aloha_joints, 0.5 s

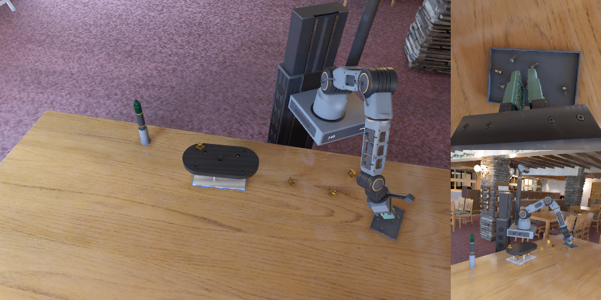R joints 16 49 103 75 35 -132, 568 -35 31, 39 46 -80, 76 -65 0, 10. Torso joints 480. Base. Camera 969 -854 1088, -63 25 -73, 35 94 1
[0.273, 0.861, 1.791, 1.306, 0.605, -2.297, 0.11, 0.480, 0.000, 0.000, 0.000]

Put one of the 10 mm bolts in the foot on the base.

[0.275, 0.881, 1.781, 1.318, 0.612, -2.319, 0.11, 0.480, 0.000, 0.000, -0.001]
